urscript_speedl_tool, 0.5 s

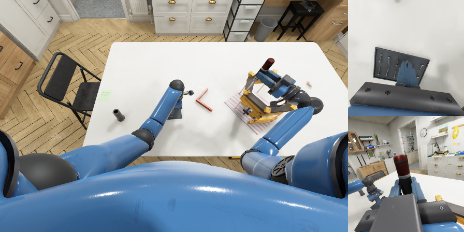R 399 485 450, -65 -1 76, 76 0 65, 30. L 19 796 441, 2 100 0, 15 0 -99, 2. Base. Head 0 64. Camera 826, 0 90 44, 100 0 0

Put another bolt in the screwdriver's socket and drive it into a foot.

speedl(in_tool([-0.002, 0.001, 0.001, 0.00, 0.00, 0.00]), a=5) # right
rq_move(255) # right
speedl(in_tool([0.162, 0.018, -0.107, 0.01, 0.79, -0.02]), a=5) # left
rq_move(255) # left
set_base([0.000, 0.000, 0.000])
set_head([0.00, 0.00])
